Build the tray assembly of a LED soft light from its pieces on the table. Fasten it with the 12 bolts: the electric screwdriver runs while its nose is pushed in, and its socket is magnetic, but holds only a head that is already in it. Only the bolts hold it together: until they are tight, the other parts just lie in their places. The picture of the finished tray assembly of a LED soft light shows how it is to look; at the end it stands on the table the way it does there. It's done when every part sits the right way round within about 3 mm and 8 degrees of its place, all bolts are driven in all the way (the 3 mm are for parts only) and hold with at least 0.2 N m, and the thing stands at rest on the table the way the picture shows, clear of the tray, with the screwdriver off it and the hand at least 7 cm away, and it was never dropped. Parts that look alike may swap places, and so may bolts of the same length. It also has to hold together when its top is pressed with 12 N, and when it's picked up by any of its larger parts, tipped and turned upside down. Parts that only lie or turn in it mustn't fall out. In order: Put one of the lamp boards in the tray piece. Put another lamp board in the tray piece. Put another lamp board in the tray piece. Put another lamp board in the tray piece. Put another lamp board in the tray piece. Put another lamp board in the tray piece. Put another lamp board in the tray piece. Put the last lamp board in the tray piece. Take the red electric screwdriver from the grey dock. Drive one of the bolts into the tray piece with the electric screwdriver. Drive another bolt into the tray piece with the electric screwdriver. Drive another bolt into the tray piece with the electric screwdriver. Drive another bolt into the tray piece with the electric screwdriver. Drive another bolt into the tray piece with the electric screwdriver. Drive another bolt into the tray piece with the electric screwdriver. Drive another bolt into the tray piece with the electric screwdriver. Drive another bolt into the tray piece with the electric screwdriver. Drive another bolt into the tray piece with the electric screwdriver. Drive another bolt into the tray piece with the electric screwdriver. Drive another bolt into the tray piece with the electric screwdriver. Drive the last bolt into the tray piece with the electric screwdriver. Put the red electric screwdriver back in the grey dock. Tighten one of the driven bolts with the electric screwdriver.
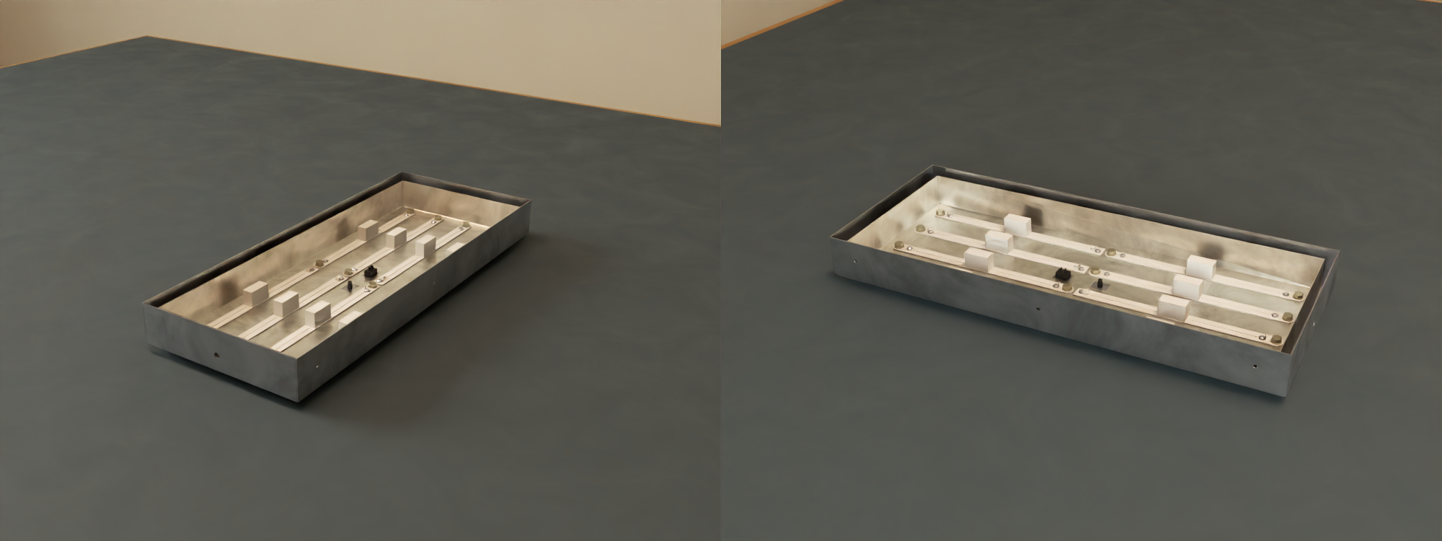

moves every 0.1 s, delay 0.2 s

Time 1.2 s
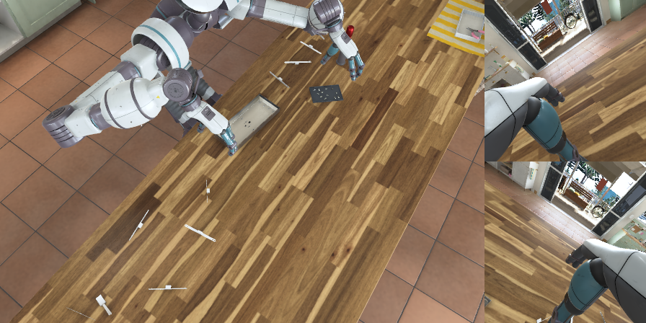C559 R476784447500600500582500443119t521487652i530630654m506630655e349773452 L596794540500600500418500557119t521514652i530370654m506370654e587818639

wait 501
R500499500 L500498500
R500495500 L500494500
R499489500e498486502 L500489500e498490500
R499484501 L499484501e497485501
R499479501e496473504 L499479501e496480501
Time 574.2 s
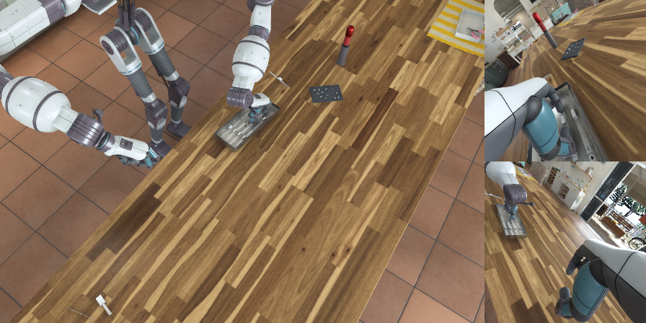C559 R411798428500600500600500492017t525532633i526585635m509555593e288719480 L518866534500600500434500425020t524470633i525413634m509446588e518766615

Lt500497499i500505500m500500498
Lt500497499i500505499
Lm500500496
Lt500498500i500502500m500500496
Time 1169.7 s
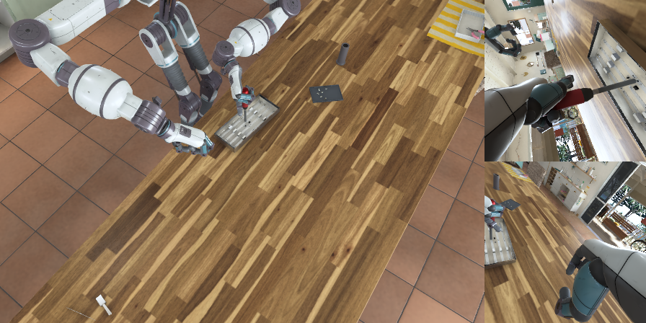C559 R456798440500600500600500492017t525532633i526585635m509555593e334720493 L517823522589537473529501596000t584382598i531459584m507459573e548806649

hold
hold
hold
L500499500
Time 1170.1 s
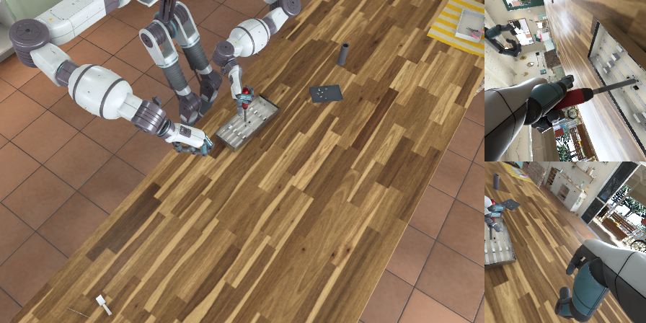C559 R456798440500600500600500492017t525532633i526585635m509555593e334720493 L517823522589537473529501596000t584382598i531459584m507459573e548806649

L500498500
hold
L499497500
hold
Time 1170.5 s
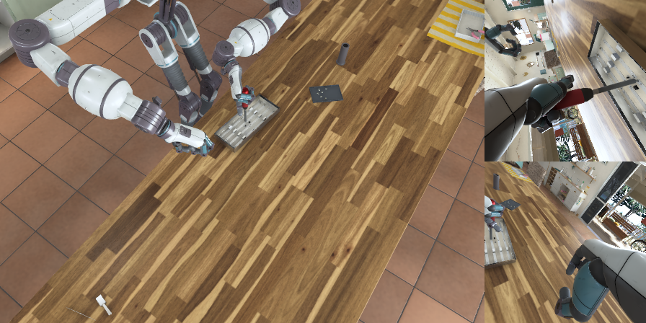C559 R456798440500600500600500492017t525532633i526585635m509555593e334720493 L517823522589537473529501596000t584382598i531459584m507459573e548806649

hold
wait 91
L501499500
hold
L501500500
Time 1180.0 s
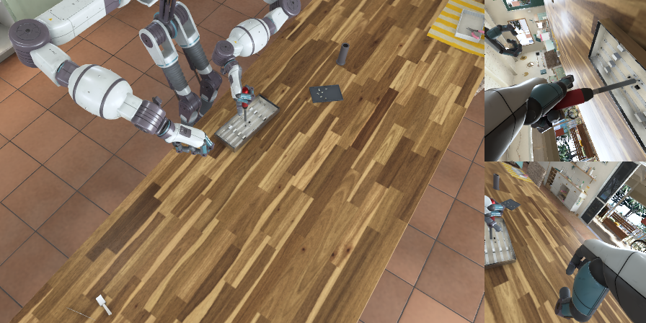C559 R456798440500600500600500492017t525532633i526585635m509555593e334720493 L517822522589537473529501596000t584382598i531459584m507459573e548806649

L501501500
L501502500
L500502501
L499502501
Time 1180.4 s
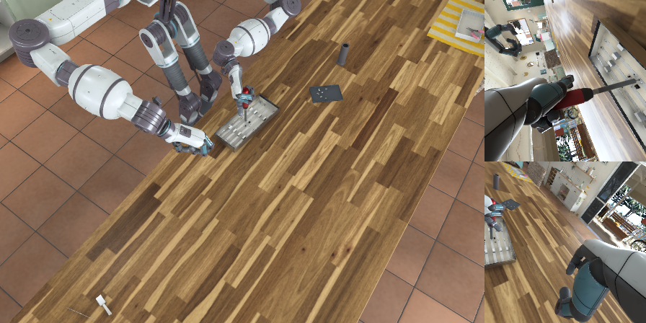C559 R456798440500600500600500492017t525532633i526585635m509555593e334720493 L517823522589537473529501596000t584382598i531459584m507459573e548806649

L499502501
L500502500
L500502500
hold
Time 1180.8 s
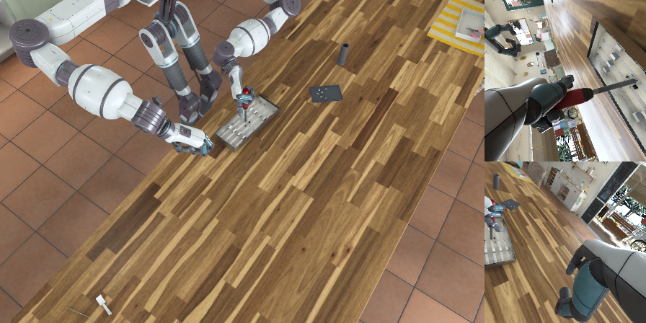C559 R456798440500600500600500492017t525532633i526585635m509555593e334720493 L517824522589537473529501596000t584382598i531459584m507459573e548806650

L500500500
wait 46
L500500500
L500500501
L501501501
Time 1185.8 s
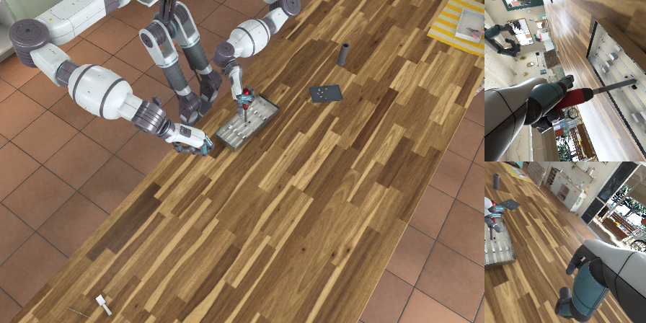C559 R456798440500600500600500492017t525532633i526585635m509555593e334720493 L517824522589537473529501596000t584382598i531459584m507459573e548806650

L502502502
L502502502499500501500
L502503501
L502504500499500500500
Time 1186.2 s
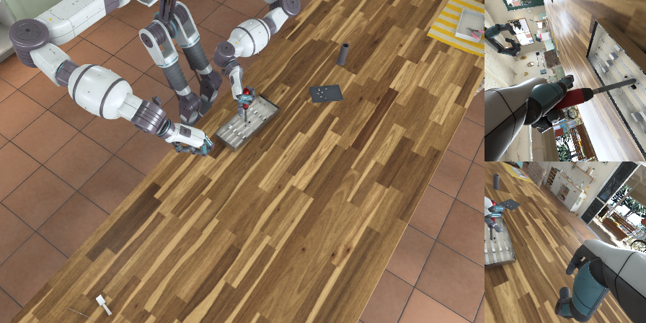C559 R456797440500600500600500492017t525532633i526585635m509555593e334720493 L518824522588538472529501596000t584382598i531459584m507459573e548806650

L502504500
L501504500
L501504500
hold
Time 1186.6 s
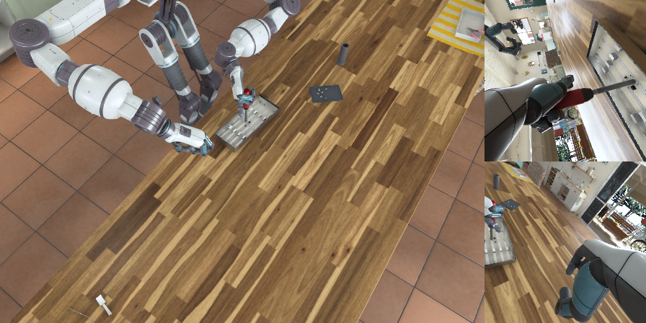C559 R456798441500600500600500492017t525532633i526585635m509555593e334720493 L518825522588538472529503596000t584382598i531459584m507459572e548807652

hold
hold
hold
L501503500
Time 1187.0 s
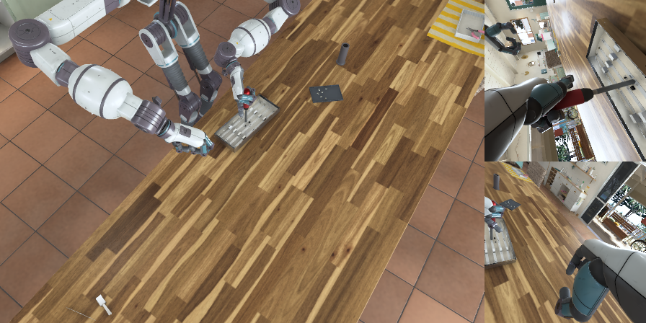C559 R456798441500600500600500492017t525532633i526585635m509555593e334720493 L518826522588539472529503596000t584382598i531459584m507459572e548807652

hold
hold
hold
hold
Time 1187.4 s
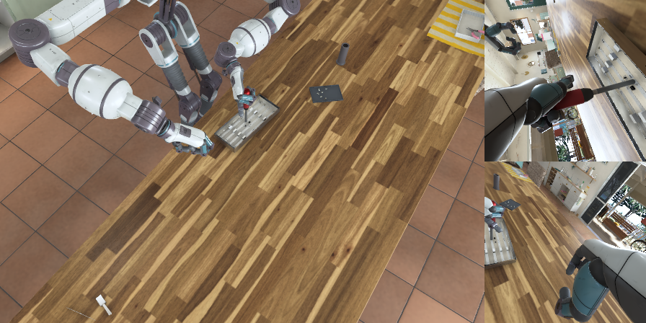C559 R456798441500600500600500492017t525532633i526585635m509555593e334720493 L518826522588539472529503596000t584382598i531459584m507459572e548807652

L501503500
L501504500
hold
hold
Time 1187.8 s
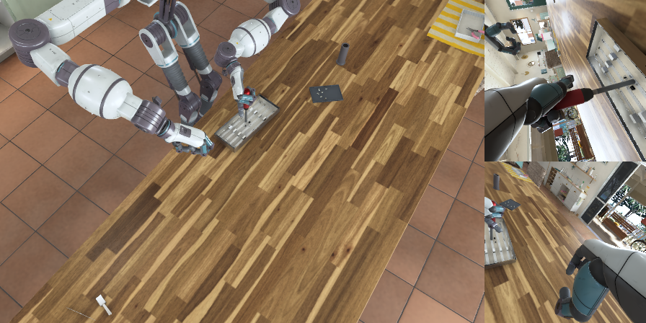C559 R456797441500600500600500492017t525532633i526585635m509555593e334720493 L518826522588539472529503596000t584382598i531459584m507459572e548807652

L500503500
hold
hold
L501504500
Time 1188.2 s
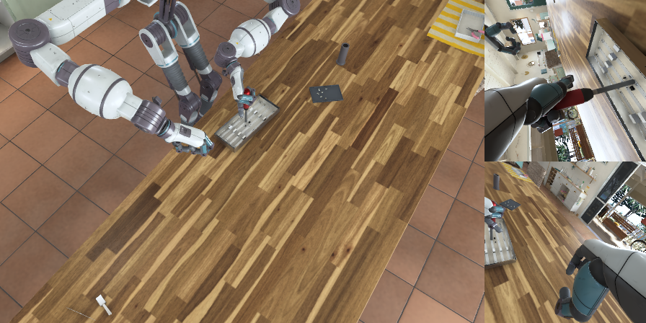C559 R456797441500600500600500492017t525532633i526585635m509555593e334720493 L518826522588539472529503596000t584382598i531459584m507459572e548807652

hold
hold
hold
hold
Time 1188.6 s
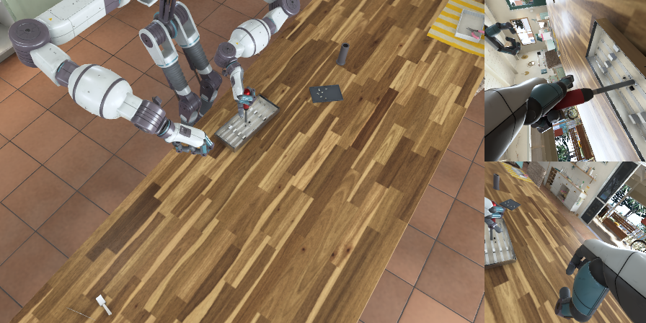C559 R456797441500600500600500492017t525532633i526585635m509555593e334720493 L518826522588539472529503596000t584382598i531459584m507459572e548807652

L501504500
hold
hold
hold
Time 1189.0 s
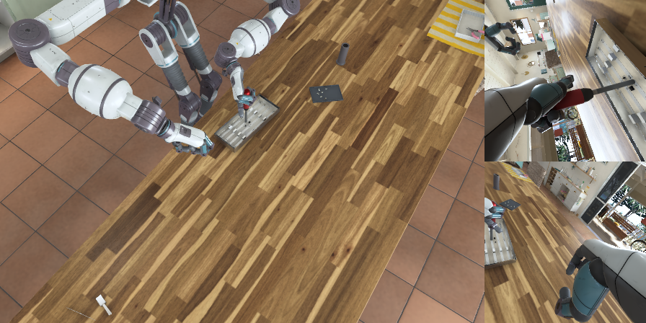C559 R456797441500600500600500492017t525532633i526585635m509555593e334720493 L518826522588539472529503596000t584382598i531459584m507459572e548807652

L501503500
hold
hold
hold
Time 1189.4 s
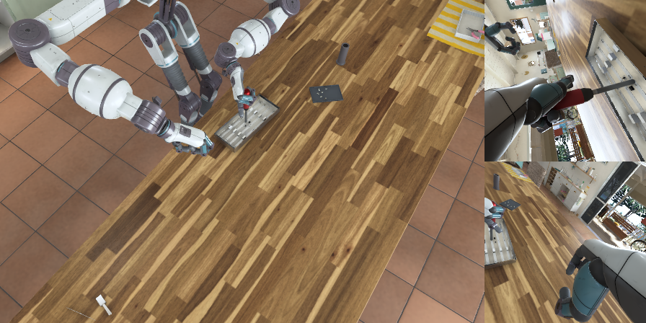C559 R456797441500600500600500492017t525532633i526585635m509555593e334720493 L518826522588539472529503596000t584382598i532460583m507459572e548807652

hold
L502502497502500499500
L503500492506500501500
L505501485510500503500e504488479
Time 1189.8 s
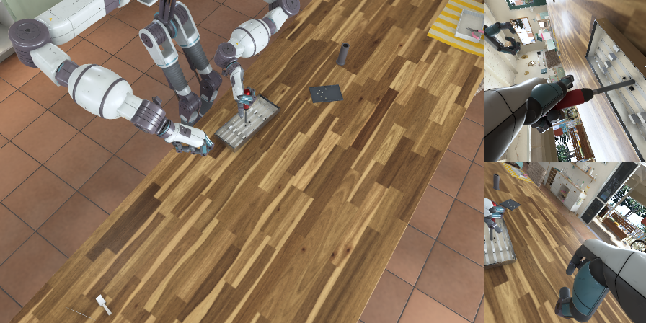C559 R456797441500600500600500492017t525532633i526585635m509555593e334720493 L518826522588539472529503596000t584382598i531459584m507459572e548807652

L508505478515500506500
L511509474518500508500
L513511473519500509500
L512512475518500508500
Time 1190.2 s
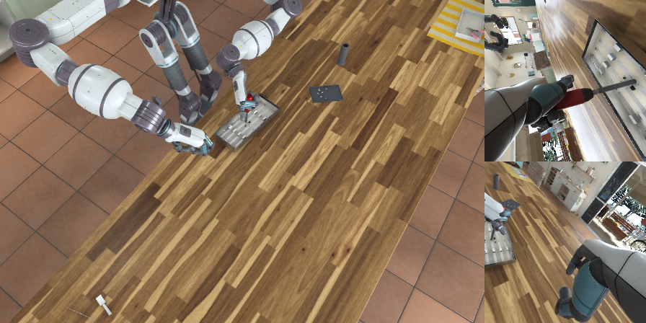C559 R456797441500600500600500492017t525532633i526585635m509555593e334720493 L521828516585549480529489595000t584382598i531459584m507459572e549803644

L510512478516500508500
L507507484511501506500
L504498491505501503500
L503490495
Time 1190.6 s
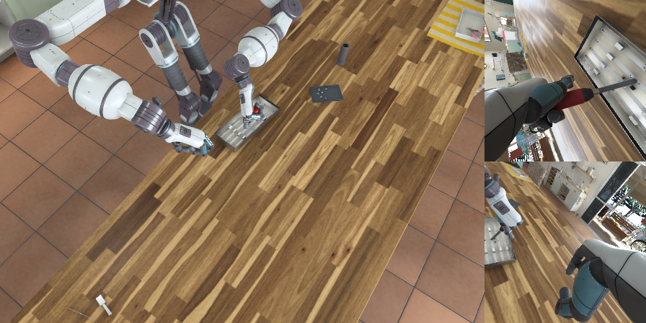C559 R456798440500600500600500492017t525532633i526585635m509555593e334720493 L525833507579561494531469590000t584382598i532459584m507459572e548797631

L502487495
L502488495e503492495
L502490496
L501493497
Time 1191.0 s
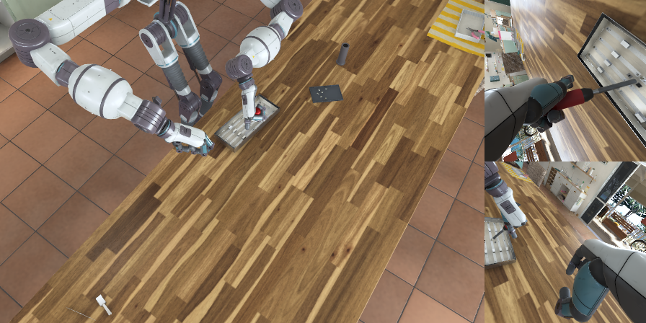C559 R456797441500600500600500492017t525532633i526585635m509555593e333720493 L526830504578562494532467589000t584382598i532459584m507459572e548795627

L500497499
hold
hold
hold
hold
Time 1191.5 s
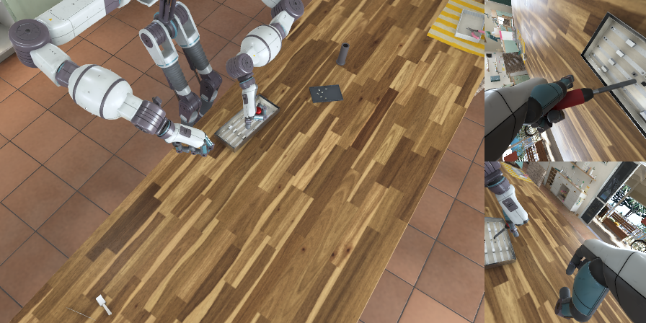C559 R456797440500600500600500492017t525532633i526585635m509555593e333720493 L527828503578562494532467589000t584382598i532459584m507459572e549793626

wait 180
L500497500
L500491501
L506484505
L520480513500499500500
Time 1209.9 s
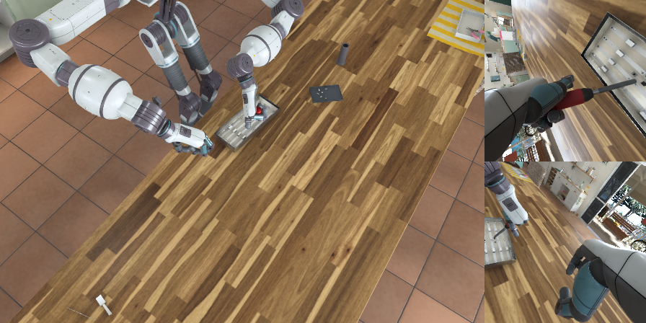C559 R456798440500600500600500492017t525532633i526585635m509555593e334720493 L527827503578562494532467589000t584382598i532459584m507459572e549793626

L533480522499497499500
L541483530498495498500e523491532
L543485535497493496500
L542486538496491494500
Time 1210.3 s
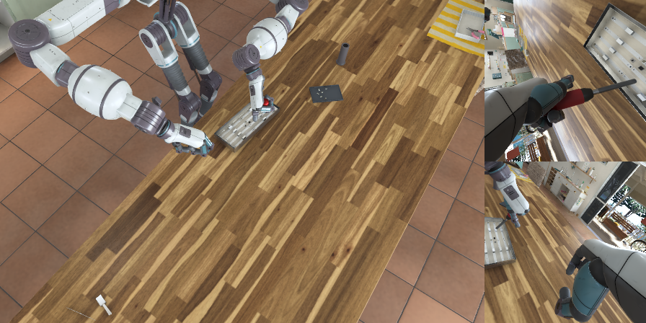C559 R456798440501600500600499492017t525532633i526585635m509555593e333720493 L536820510579561495530468590000t584382598i532459584m507459572e554790631

L540488539495489493500
L541490539494488493500e514497538
L542491539494488493500
L543493541495488494500
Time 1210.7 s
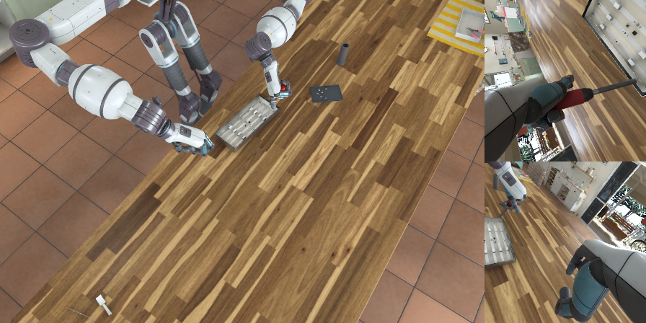C559 R456798440500600500600500492017t525532633i526585635m509555593e334720493 L554814526584554502515473595000t584382598i532459584m507459572e561788647

L542494541495488494500e508498539
L540494541494488494500
L539495541493487494500e505497537
L538498542493487494500
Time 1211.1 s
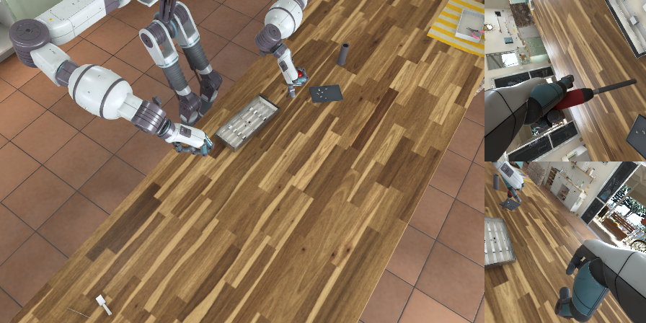C559 R457797440501600500600499492017t525532633i526585635m509555593e333720493 L572811543588547512497480598000t584382598i532459584m507459572e566787664

L539500541494487495500
L539501541494487495500e500498536
L540501541493488496500
L540504541494489496500e499495537
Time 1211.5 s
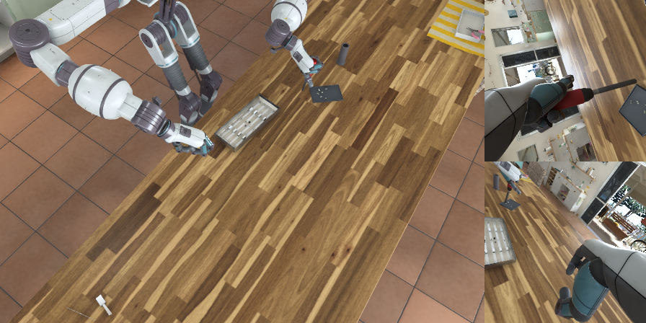C559 R456798440500600500600499492017t525532633i526585635m509555593e333720493 L588810561588542524477491597000t584382598i531459584m507459572e567787680

L539509538495491497500
L538513533496493498500
L532516525497496499500e498496524
L523518517
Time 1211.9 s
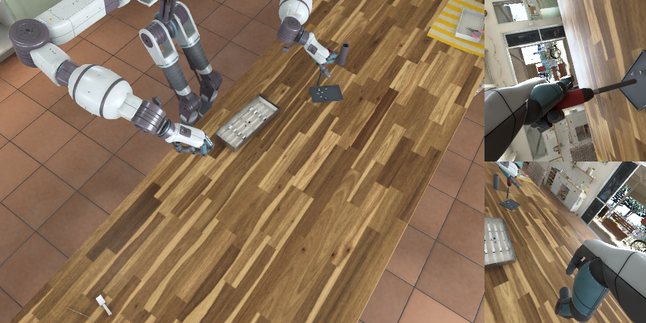C559 R456797441500600500600500492017t525532633i526585635m509555593e333719493 L605813578585540534463501593000t584382598i531459584m507459572e566785695

L513517509
L505513504
L501507500
L499503499
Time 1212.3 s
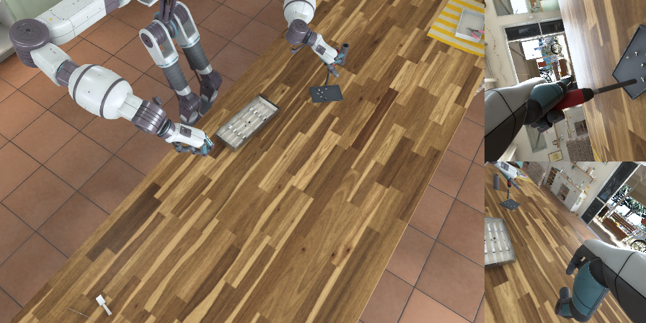C559 R457798440500600500600500492017t525532633i526585635m509555593e334720493 L614820585585539535461502592000t584382598i531459584m507459572e565784702

hold
hold
hold
hold
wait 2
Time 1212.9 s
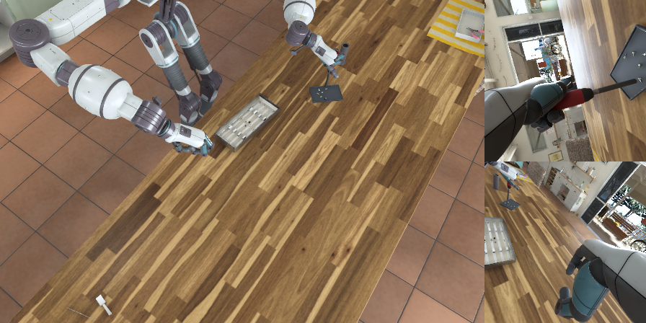C559 R456798440500600500600500492017t525532633i526585635m509555593e334720493 L614821585585539535461502592000t584382598i531459584m507459572e564785703

hold
hold
L500499500499499500500
hold
L499500500
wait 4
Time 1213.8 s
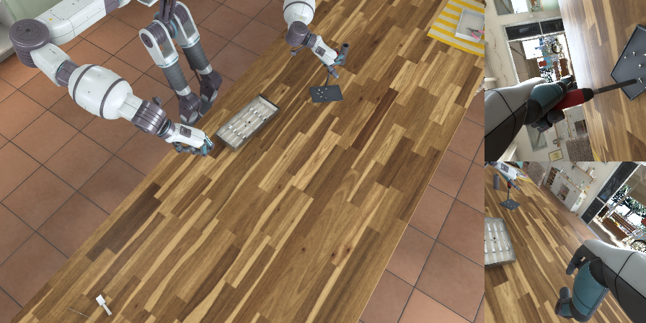C559 R456798440500600500600500492017t525532633i526585635m509555593e334720493 L614821585585539535460503592000t584382598i531459584m507459572e564786702

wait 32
L499502501
L498505501
L497508501
L497508501
L498507501
L500505500
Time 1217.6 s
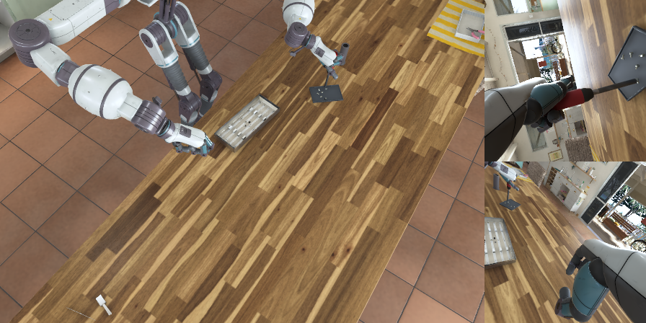C559 R456798440500600500600500492017t525532633i526585635m509555593e334720493 L613823585585539535460503592000t584382598i531459584m507459572e564787703

L502502499
L502501498e503497498
L502499497
L503499497
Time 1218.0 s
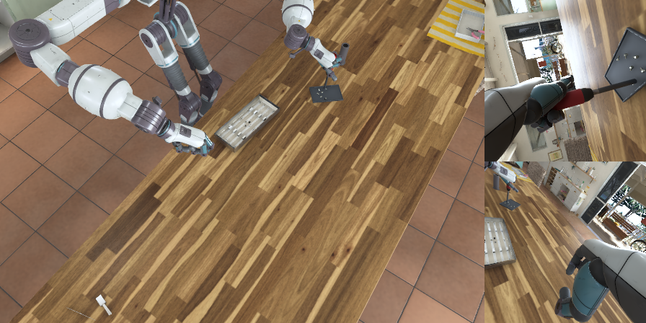C559 R456798440500600500600500492017t525532633i526585635m509555593e334720493 L613826585585539536460503592000t584382598i531459584m507459572e563788702

L503499497
L503499497
L503499498
L502499499
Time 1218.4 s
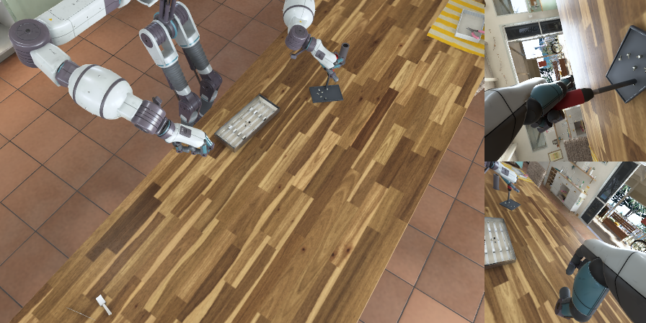C559 R456798440500600500600500492017t525532633i526585635m509555593e334720493 L614826584585539536460503592000t584382598i531459584m507459572e564787701

L500497500
L500494500
L502491501
L504489501500500501500
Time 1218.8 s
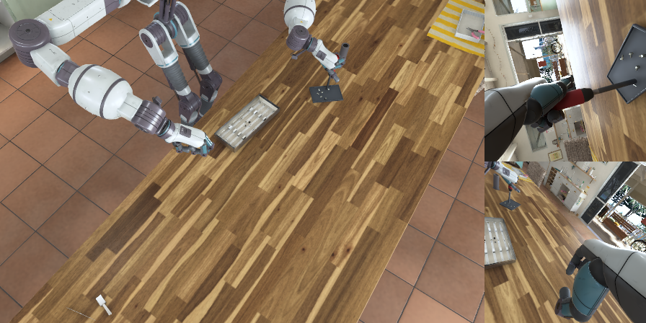C559 R456798440500600500600500492017t525532633i526585635m509555593e334720493 L615826583585539536460503592000t584382598i531459584m507459572e564787701

L505489501
L505491501
hold
hold
